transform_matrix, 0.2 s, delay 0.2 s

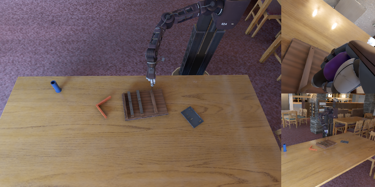R 469 -560 172, 4 11 -99, 98 -18 2, 19, tips 2 23 103, 21 52 104, 7 58 105, -9 37 47, -18 35 43. Base. Camera 1188 -701 1180, -52 4 -85, 5 100 2
matrix: 0.179 0.983 0.036 0.469 0.977 -0.182 0.112 -0.560 0.117 0.015 -0.993 0.172; gripper: 0.019; thumb: 0.002 0.023 0.103; index: 0.021 0.052 0.104; middle: 0.007 0.058 0.105; ring: -0.009 0.037 0.047; little: -0.018 0.035 0.043
base: 0.000 0.000 0.000

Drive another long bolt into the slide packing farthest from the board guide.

matrix: 0.184 0.982 0.031 0.469 0.976 -0.186 0.111 -0.562 0.115 0.010 -0.993 0.165; gripper: 0.005; thumb: 0.015 0.054 0.090; index: 0.018 0.043 0.101; middle: 0.005 0.041 0.098; ring: -0.008 0.036 0.047
base: 0.000 0.000 -0.001
